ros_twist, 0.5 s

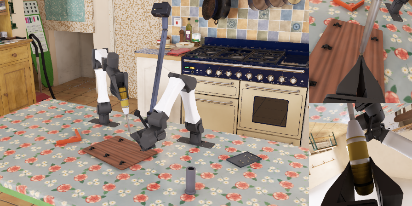R 332 36 1047, 55 76 -34, -79 61 8, 36. L 339 81 865, -18 -84 -51, -98 21 -1, 1. Camera 1764 1012 1600, -83 -47 -32, -49 87 -1

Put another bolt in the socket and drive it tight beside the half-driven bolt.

right_twist: {linear: {x: 0.000, y: 0.000, z: 0.001}, angular: {x: 0.00, y: 0.00, z: 0.00}}
right_gripper: {position: 0.026}
left_twist: {linear: {x: 0.001, y: -0.002, z: 0.009}, angular: {x: -0.05, y: 0.02, z: 0.01}}
left_gripper: {position: 0.000}
